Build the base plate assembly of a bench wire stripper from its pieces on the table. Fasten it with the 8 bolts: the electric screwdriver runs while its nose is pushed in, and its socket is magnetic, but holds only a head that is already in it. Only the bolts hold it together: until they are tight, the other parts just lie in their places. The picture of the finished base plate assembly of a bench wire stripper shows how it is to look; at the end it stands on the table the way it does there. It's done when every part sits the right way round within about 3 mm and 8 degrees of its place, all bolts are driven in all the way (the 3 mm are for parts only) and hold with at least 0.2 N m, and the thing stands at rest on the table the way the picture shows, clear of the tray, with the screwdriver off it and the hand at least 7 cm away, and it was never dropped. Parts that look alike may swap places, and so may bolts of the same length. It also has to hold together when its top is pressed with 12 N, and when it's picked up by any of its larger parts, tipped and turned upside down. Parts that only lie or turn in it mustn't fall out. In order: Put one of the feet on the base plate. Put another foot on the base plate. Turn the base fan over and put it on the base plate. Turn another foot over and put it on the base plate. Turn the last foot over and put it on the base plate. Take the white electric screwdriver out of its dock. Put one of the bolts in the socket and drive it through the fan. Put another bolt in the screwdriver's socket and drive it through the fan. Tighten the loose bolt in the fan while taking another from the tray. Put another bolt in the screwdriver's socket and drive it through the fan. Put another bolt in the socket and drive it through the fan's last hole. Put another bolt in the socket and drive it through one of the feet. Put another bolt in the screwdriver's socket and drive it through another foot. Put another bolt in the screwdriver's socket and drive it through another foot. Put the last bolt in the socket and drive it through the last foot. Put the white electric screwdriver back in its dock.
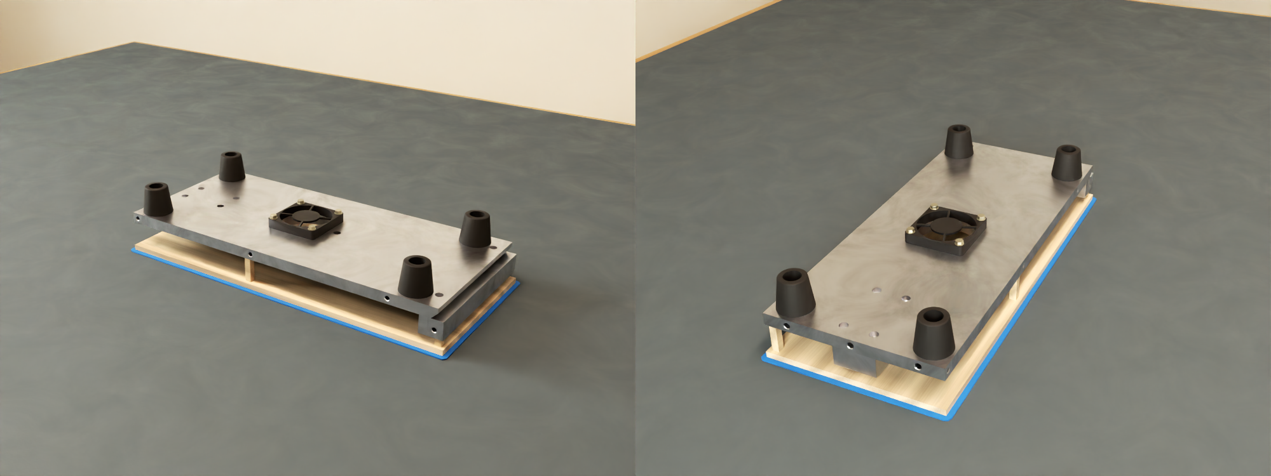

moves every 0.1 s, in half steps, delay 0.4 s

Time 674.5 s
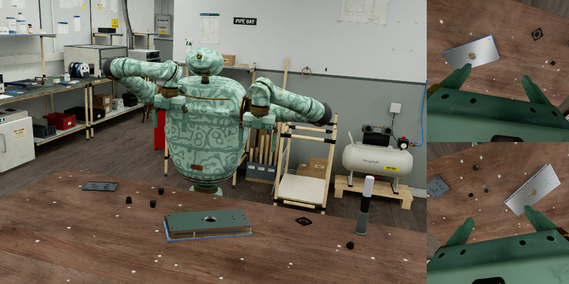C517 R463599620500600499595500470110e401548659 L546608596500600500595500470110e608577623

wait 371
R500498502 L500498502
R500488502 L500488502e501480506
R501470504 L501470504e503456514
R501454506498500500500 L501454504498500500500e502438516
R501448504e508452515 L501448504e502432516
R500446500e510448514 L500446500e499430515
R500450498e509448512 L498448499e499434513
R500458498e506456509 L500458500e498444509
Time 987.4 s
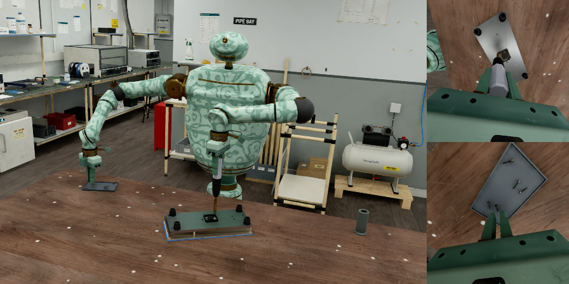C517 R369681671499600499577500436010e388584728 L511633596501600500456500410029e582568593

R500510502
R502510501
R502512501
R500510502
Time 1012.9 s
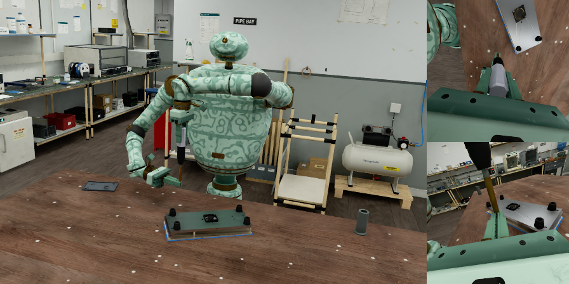C517 R475657622589510455455499411002e413630714 L474611622501600500456500410029e544550604

hold
hold
R500496502500500498514
R500496502500500498508
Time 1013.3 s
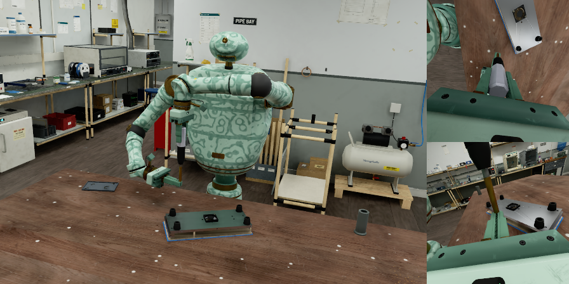C517 R475657622589510455455499411002e413630714 L474611622501600500456500410029e544550604

hold
hold
hold
hold
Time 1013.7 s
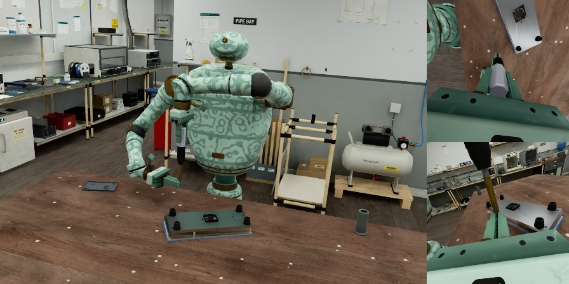C517 R475657622589510455455499411016e413630714 L474611622500600499456499410029e544550604

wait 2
L500496500
L500494500
R497500503 L500484500
R489500505 L500472498
R476498512 L503462497
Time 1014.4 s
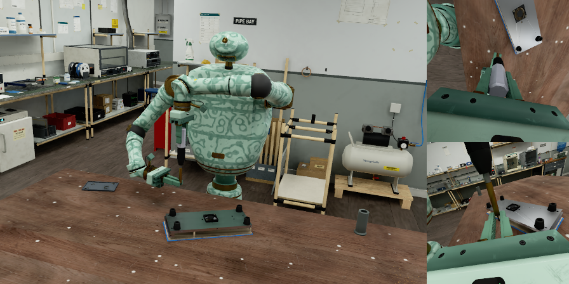C517 R475657622589509455455499411011e413630714 L474612622501600500456500410029e544550604

R460492520499500502500e487486522 L507454494
R441490529498498509500e483480533 L517464486
R428492536496496519500 L532486470
R421496538496496534500 L544510454
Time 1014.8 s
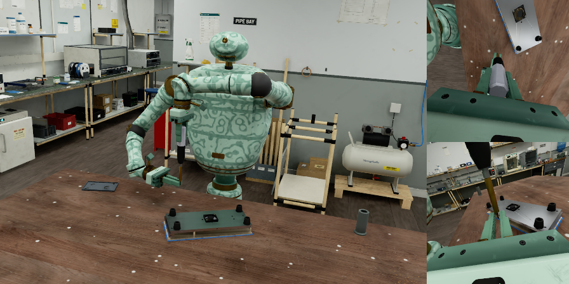C517 R474657622589509455455499411010e413630715 L474610622501600500455501410029e544549604

R413502542493492549500 L555526439
R410504546493488557500 L560534434
R407506551494486559500e449406529 L565540431
R404508552494482559500 L564544433e566548476
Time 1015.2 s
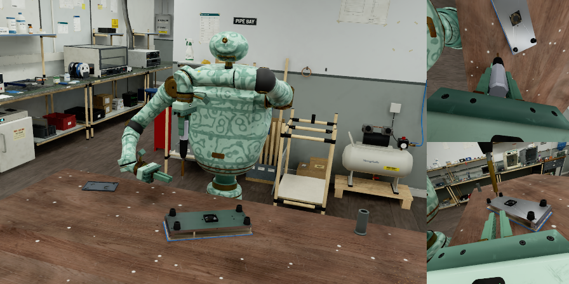C517 R462655628588515456456495410010e408625721 L478604618500600500456500410029e549545603

R400512553496480561500 L557548437
R399514551498478558500 L545550450
R399516551501474555500 L532550470
R401518551503472553500 L518542488
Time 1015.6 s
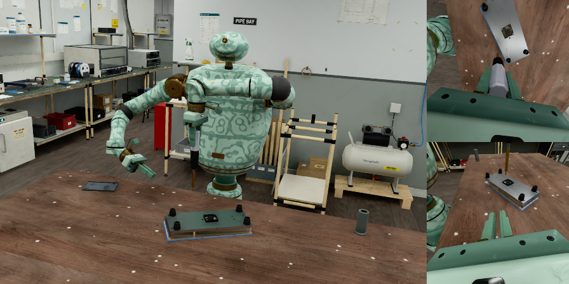C517 R443656637579546460468475408010e396606728 L490611604500600500455500410029e562552597

R401518551504472552500 L508528498
R401520551506472552500 L500512500
R399522551508470551500
R402524553512468549500 L499498502
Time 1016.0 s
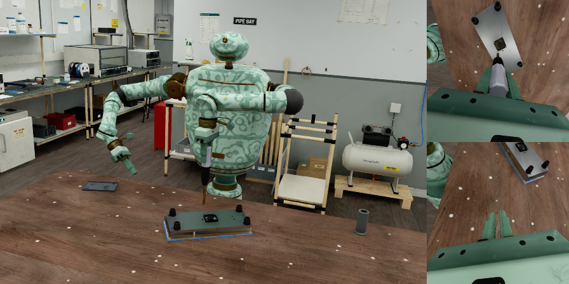C517 R422659648559575470496466406010e389585729 L500622594500600500456500410029e572562594

R407526551513468544500
R409528551512468540500
R409530549510468535500
R413532548508468525500
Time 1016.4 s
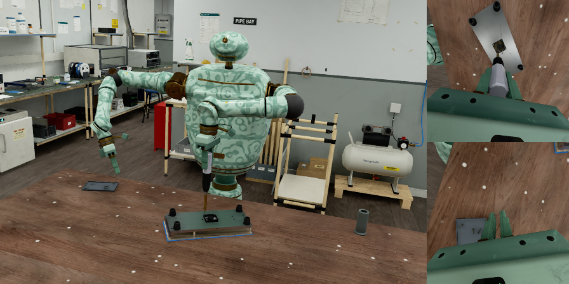C517 R400663658531594483529474408010e386565723 L501627593501600500456500410029e573565593

R421532546505470513500
R437532536504476507500
R462538522501486504500
R484538510500494502500
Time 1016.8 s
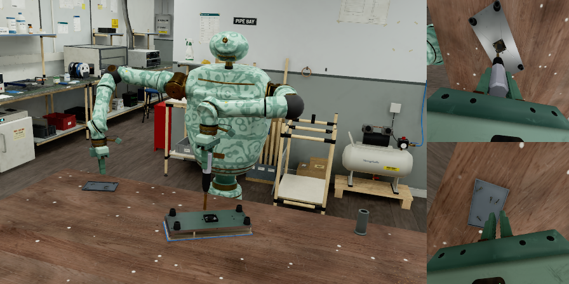C517 R381669668505600496555493417010e386562721 L501627593501600500456500410029e573565593

R495530505
R500518502
hold
R502502500
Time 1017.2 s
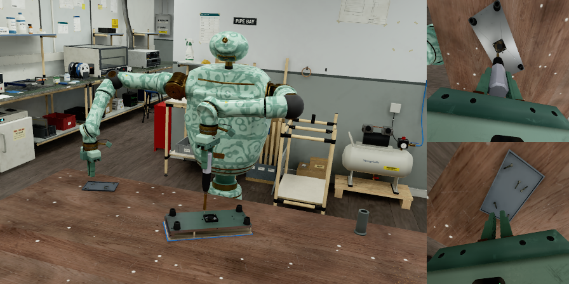C517 R368676676499600499569500428010e386571725 L501627593501600500456500410029e573565593

hold
hold
hold
hold
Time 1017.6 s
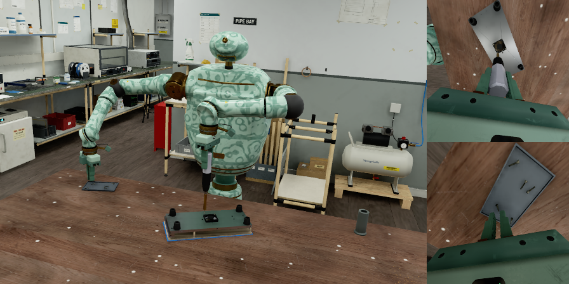C517 R367681676499600499569500428010e388580729 L501627593501600500456500410029e573565593

hold
hold
hold
hold
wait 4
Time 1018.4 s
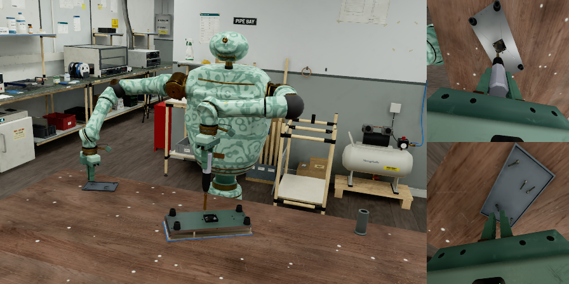C517 R367681676499600499569500428010e388580729 L501627593501600500456500410029e573565593

hold
hold
hold
hold
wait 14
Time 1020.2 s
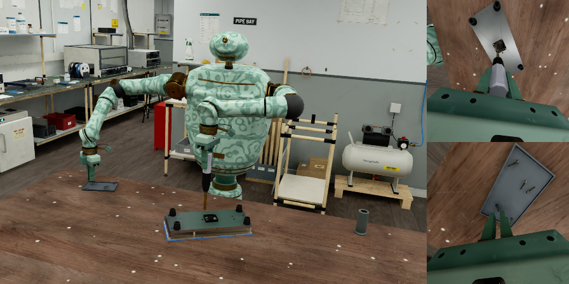C517 R367681676499600499569500428010e388580729 L501627593501600500456500410029e573565593

hold
hold
hold
hold
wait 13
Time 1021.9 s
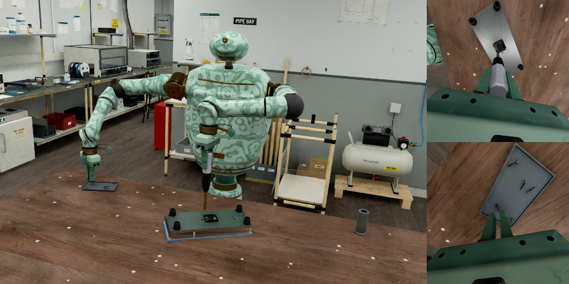C517 R367681676499600499569500428010e388580729 L501627593501600500456500410029e573565593

hold
hold
hold
hold
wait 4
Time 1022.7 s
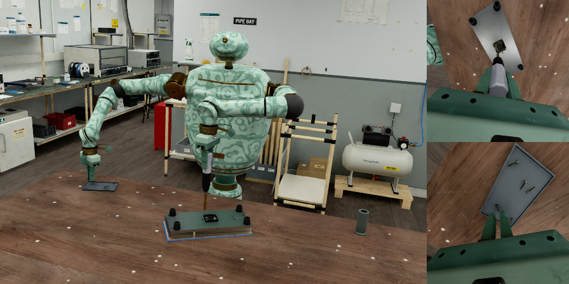C517 R367681676499600499569500428010e388580729 L501627593501600500456500410029e573565593

hold
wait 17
L500500502
L500504502
L500508502
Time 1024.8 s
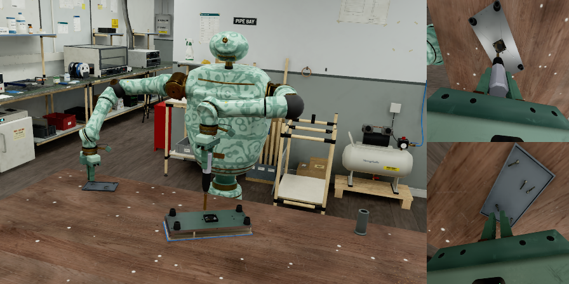C517 R367681676499600499569500428010e388580729 L501627593501600500456500410029e573565593

L500506502
L500504502
L500504502
L500506500
L500506500
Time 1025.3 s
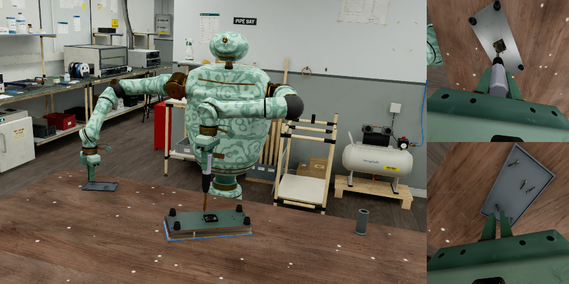C517 R367681676499600499569500428010e388580729 L501628593501600500456500410029e573566593

L500504500
L500504500
L500506502
L500506502
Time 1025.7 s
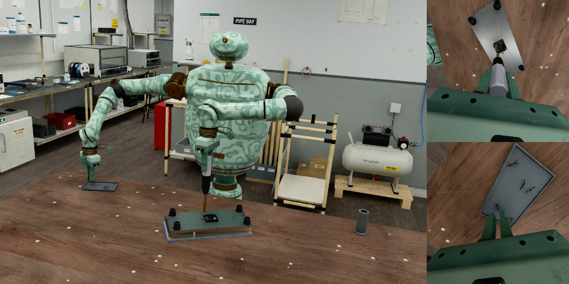C517 R367681676499600499569500428010e388580729 L500630593501600500456500410029e572567593

L500496500
L500496500
hold
hold
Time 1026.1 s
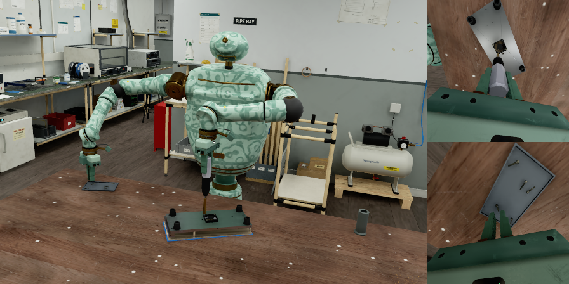C517 R367681676499600499569500428010e388580729 L500631593501600500456500410029e572568593

hold
hold
hold
hold
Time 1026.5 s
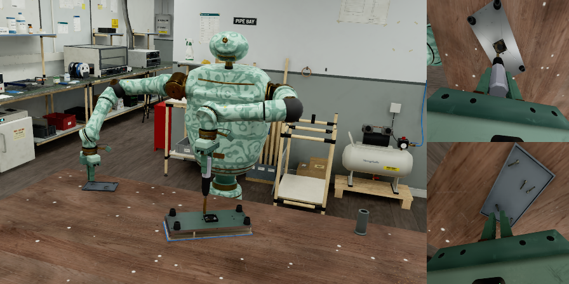C517 R367681676499600499569500428010e388580729 L500631593501600500456500410029e572568593

L502500501
L502506501
L502510500
hold
hold
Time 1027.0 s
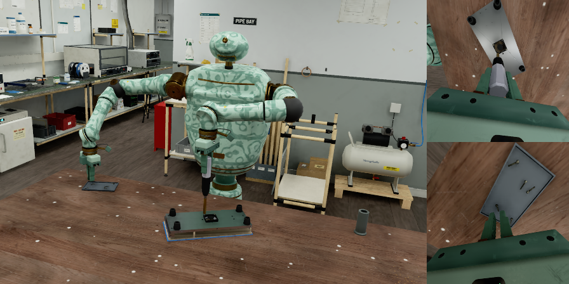C517 R367681676499600499569500428010e388580729 L500631593501600500456500410029e572568593

hold
L500506500
hold
hold
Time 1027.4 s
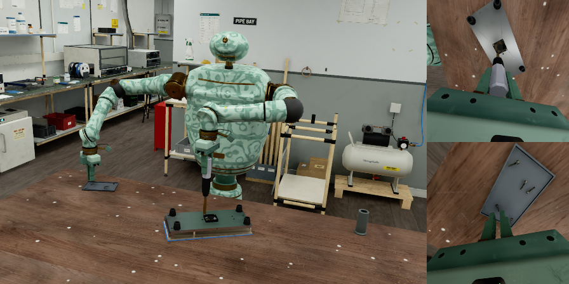C517 R367681676499600499569500428010e388580729 L501632593501600500456500410029e573568593

L502506500
hold
hold
L500506500
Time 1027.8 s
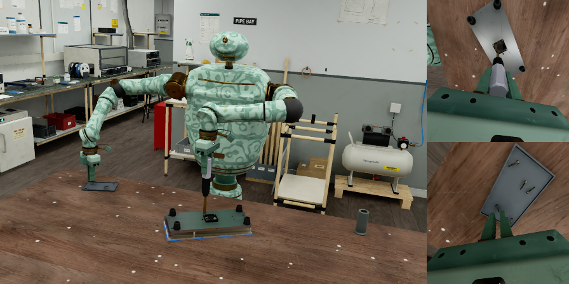C517 R367681676499600499569500428010e388580729 L500632593501600500456500410029e572568593

hold
hold
hold
L502506500
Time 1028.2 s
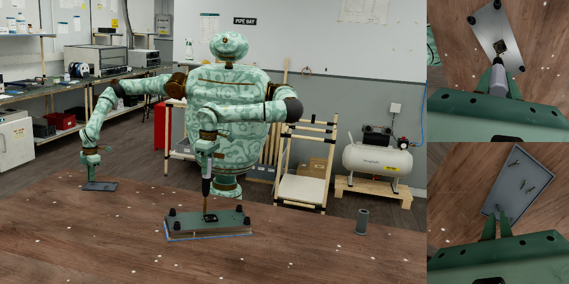C517 R367681676499600499569500428010e388580729 L501632593501600500456500410029e572568593

L502508500
hold
hold
hold
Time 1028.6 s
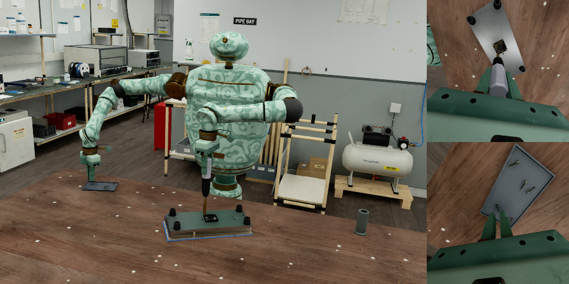C517 R367681676499600499569500428010e388580729 L500632593501600500456500410029e572569593

hold
hold
L500508500
hold
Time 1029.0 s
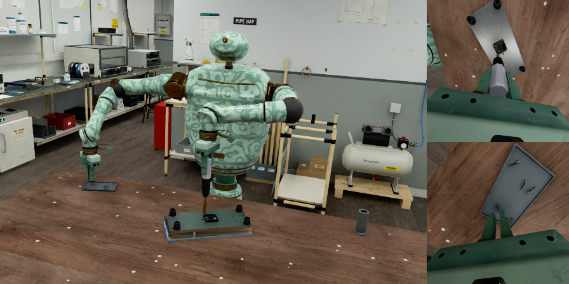C517 R367681676499600499569500428010e388580729 L501632593501600500456500410029e572569593

hold
hold
hold
hold
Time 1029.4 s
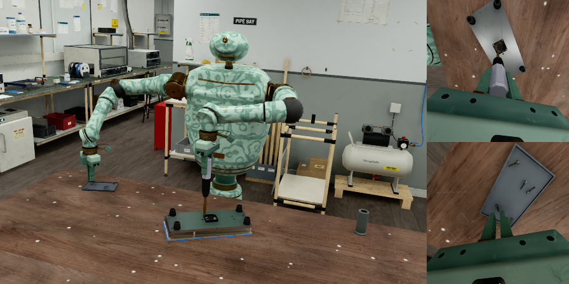C517 R367681676499600499569500428010e388580729 L501632593501600500456500410029e572569593

hold
hold
Le500494500
hold
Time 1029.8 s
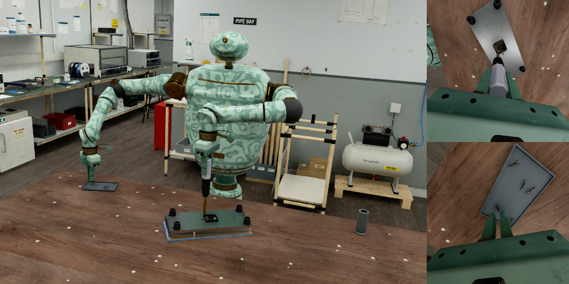C517 R367681676499600499569500428010e388580729 L500632593501600500456500410029e572569593

L502506501
hold
L500508500
L500506500
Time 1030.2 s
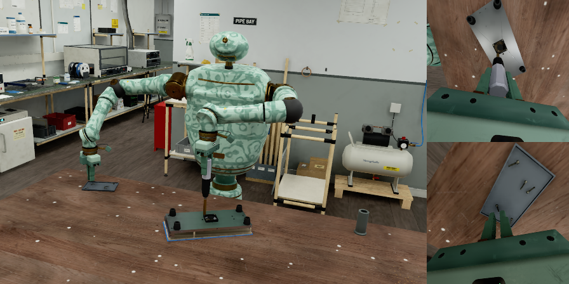C517 R367681676499600499569500428010e388580729 L500633593501600500456500410029e572568593

L500506500
hold
L502508500
hold
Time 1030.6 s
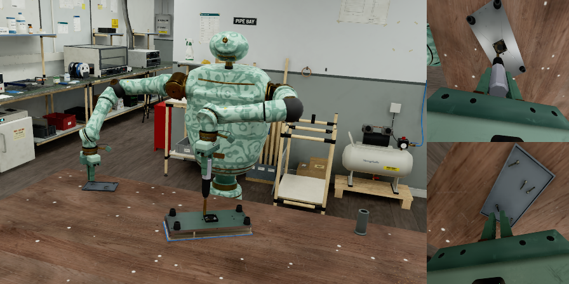C517 R367681676499600499569500428010e388580729 L501633593501600500456500410029e572568593

hold
hold
hold
hold
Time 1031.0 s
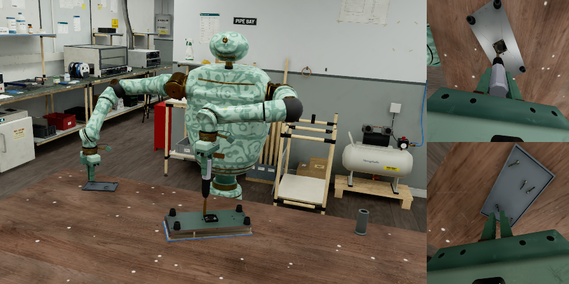C517 R367681676499600499569500428010e388580729 L501633593501600500456500410029e572568593

hold
L500508500
hold
R500502500
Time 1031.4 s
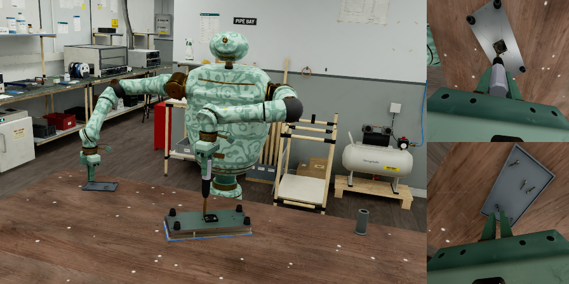C517 R367681676499600499569500428010e388580729 L501633593501600500456500410029e572568593

R502504500
R502506501500498500500
R502510501
R502512501500498500500
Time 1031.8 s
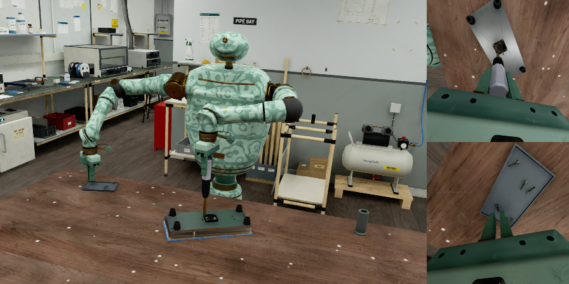C517 R367681676499600499569500428010e388580729 L500633593501600500456500410029e572568593

R500512500500498500500
R500510500500498500500
R500510500500498500500
R500510500
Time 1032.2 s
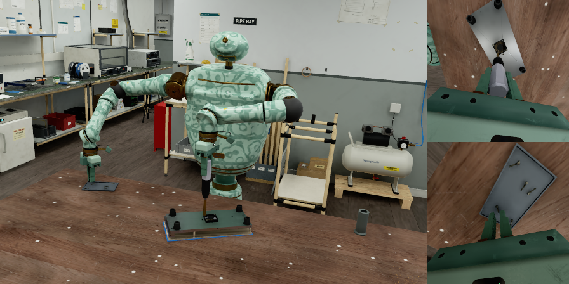C517 R367682676499600499570500428010e388582730 L500633593501600500456500410030e572568593

R502510500
R502508501
R500506502
R500506500
